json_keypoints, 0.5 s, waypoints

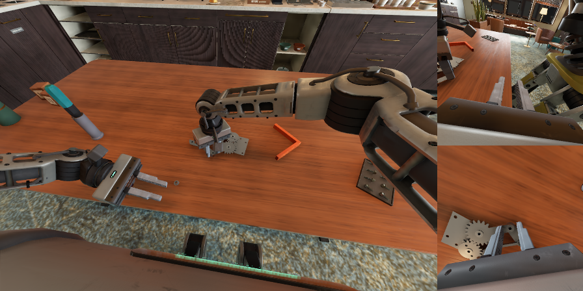R 424 75 791, 0 0 -100, -57 82 0, 29. L 230 178 870, -6 -95 -29, -100 8 -5, 24. Base. Head 8 52. Camera 114 10 1231, 61 8 -79, 14 -99 0
{"right": {"points": [424.2, 75.4, 910.7, 437.9, 55.1, 790.7, 409.9, 95.5, 790.7]}, "left": {"points": [236.5, 292.4, 905.1, 207.6, 179.5, 869.0, 251.6, 176.2, 871.3]}, "base": [0.0, 0.0, 0.000], "head": [0.138, 0.908]}

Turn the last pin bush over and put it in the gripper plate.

{"right": {"points": [420.4, 69.1, 958.0, 432.3, 51.3, 838.0, 407.8, 86.7, 838.1]}, "left": {"points": [264.7, 286.3, 941.3, 231.7, 212.7, 849.6, 274.4, 202.1, 853.4]}, "base": [-0.1, 0.0, 0.000], "head": [0.138, 0.907]}
